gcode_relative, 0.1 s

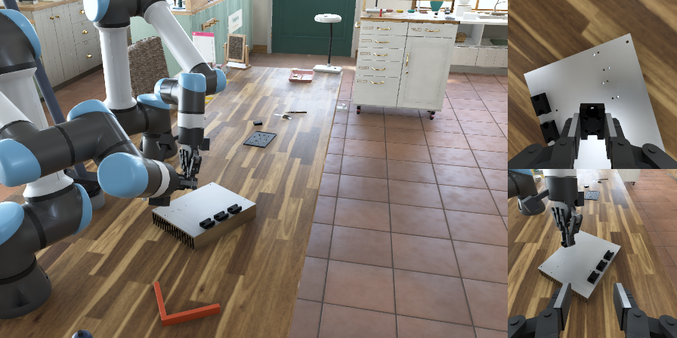R 428 -255 271, 0 86 -51, 100 0 1, 44. L 355 -12 146, 0 -28 -96, -64 74 -22, 24. Camera 802 -1122 781, -20 87 -46, 97 22 0

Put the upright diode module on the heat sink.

T1 G91 G1 X0.7 Y-5.6 Z0.0
T2 G91 G1 X-6.0 Y-2.7 Z-6.4 A3.7 B0.6 C4.5 S13.8
